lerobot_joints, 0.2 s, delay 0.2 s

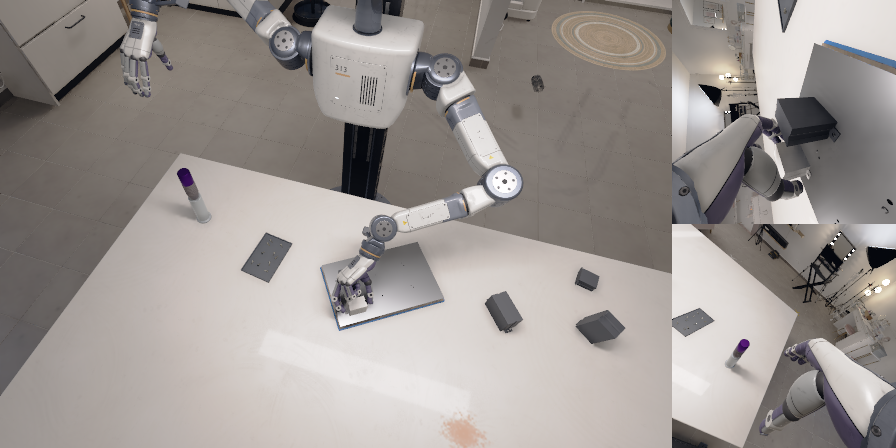R joints 52 126 -31 115 119 -66 4, 343 -488 1169, 0 0 -100, 100 0 0, 96, tips 15 -12 123, 21 106 124, 4 106 125, -13 107 122, -28 104 102. L joints 64 42 -89 101 14 -47 14, 640 154 807, 59 38 -71, -53 85 1, 65, tips 15 -6 124, 24 -86 126, 6 -86 126, -10 -41 62, -21 -39 56. Torso joints 649. Base. Camera 1046 200 1784, -54 -15 -83, -29 96 2
{"right_j1.pos": 51.9, "right_j2.pos": 126.1, "right_j3.pos": -31.1, "right_j4.pos": 114.7, "right_j5.pos": 118.8, "right_j6.pos": -66.2, "right_j7.pos": 3.9, "right_grip.pos": 100, "right_thumb_x.pos": 14.9, "right_thumb_y.pos": -11.9, "right_thumb_z.pos": 123.1, "right_index_x.pos": 21.1, "right_index_y.pos": 105.6, "right_index_z.pos": 124.2, "right_middle_x.pos": 3.9, "right_middle_y.pos": 106.2, "right_middle_z.pos": 125.3, "right_ring_x.pos": -12.5, "right_ring_y.pos": 106.7, "right_ring_z.pos": 121.6, "right_little_x.pos": -28.2, "right_little_y.pos": 104.3, "right_little_z.pos": 102.2, "left_j1.pos": 63.7, "left_j2.pos": 41.9, "left_j3.pos": -88.7, "left_j4.pos": 100.5, "left_j5.pos": 14.4, "left_j6.pos": -47.3, "left_j7.pos": 13.8, "left_grip.pos": 68, "left_thumb_x.pos": 15.1, "left_thumb_y.pos": -6.1, "left_thumb_z.pos": 124.5, "left_index_x.pos": 23.6, "left_index_y.pos": -86.3, "left_index_z.pos": 125.5, "left_middle_x.pos": 6.0, "left_middle_y.pos": -86.1, "left_middle_z.pos": 125.5, "left_ring_x.pos": -9.6, "left_ring_y.pos": -41.0, "left_ring_z.pos": 61.9, "left_little_x.pos": -21.0, "left_little_y.pos": -39.4, "left_little_z.pos": 55.8, "t1.pos": 648.8, "forward.pos": 0.0, "left.pos": 0.0, "turn_left.pos": 0.0}

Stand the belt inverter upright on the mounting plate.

{"right_j1.pos": 51.9, "right_j2.pos": 126.1, "right_j3.pos": -31.1, "right_j4.pos": 114.7, "right_j5.pos": 118.8, "right_j6.pos": -66.1, "right_j7.pos": 3.8, "right_grip.pos": 100, "right_thumb_x.pos": 14.9, "right_thumb_y.pos": -11.9, "right_thumb_z.pos": 123.1, "right_index_x.pos": 21.1, "right_index_y.pos": 105.6, "right_index_z.pos": 124.3, "right_middle_x.pos": 3.9, "right_middle_y.pos": 106.2, "right_middle_z.pos": 125.3, "right_ring_x.pos": -12.6, "right_ring_y.pos": 106.7, "right_ring_z.pos": 121.6, "right_little_x.pos": -28.2, "right_little_y.pos": 104.3, "right_little_z.pos": 102.2, "left_j1.pos": 64.3, "left_j2.pos": 42.2, "left_j3.pos": -88.5, "left_j4.pos": 101.1, "left_j5.pos": 15.2, "left_j6.pos": -47.8, "left_j7.pos": 13.4, "left_grip.pos": 67, "left_thumb_x.pos": 15.4, "left_thumb_y.pos": -6.7, "left_thumb_z.pos": 124.5, "left_index_x.pos": 23.5, "left_index_y.pos": -87.3, "left_index_z.pos": 125.5, "left_middle_x.pos": 6.0, "left_middle_y.pos": -87.1, "left_middle_z.pos": 125.5, "left_ring_x.pos": -9.6, "left_ring_y.pos": -40.8, "left_ring_z.pos": 64.8, "left_little_x.pos": -20.9, "left_little_y.pos": -39.3, "left_little_z.pos": 58.6, "t1.pos": 648.9, "forward.pos": 0.0, "left.pos": 0.3, "turn_left.pos": 0.0}
